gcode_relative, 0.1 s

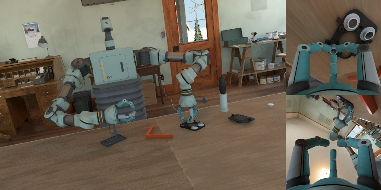R 500 67 901, 0 100 0, -100 0 0, 23, tips 0 -20 133, 16 9 132, -17 10 132. L 450 348 772, -1 0 -100, 100 -3 -1, 17, tips 0 17 133, 14 -8 132, -15 -8 132. Base. Camera 1582 12 1247, -97 9 -24, 13 98 -15

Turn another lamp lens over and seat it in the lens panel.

T1 G91 G1 X0.0 Y0.0 Z0.0 A0.0 B0.0 C0.0 S22.8
T2 G91 G1 X-0.3 Y-0.1 Z-0.8 A0.0 B0.0 C0.0 S14.4
